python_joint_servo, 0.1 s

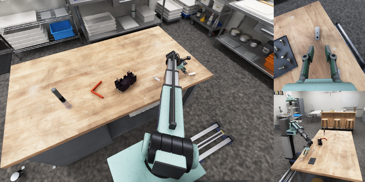R joints 39 76 147 152 -44 -69 -92, 559 -606 63, -28 -62 -73, -92 40 1, 34. Torso joints 680. Base. Camera 20 138 899, 52 -25 -82, -44 -90 0
arm.servo_j([0.683, 1.329, 0.147, 0.152, -0.775, -1.212, -1.604])
arm.gripper.move(0.034)
torso.move(0.680)
base.move(0.000, 0.000, 0.000)

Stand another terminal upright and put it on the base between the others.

arm.servo_j([0.709, 1.293, 0.165, 0.170, -0.936, -1.229, -1.484])
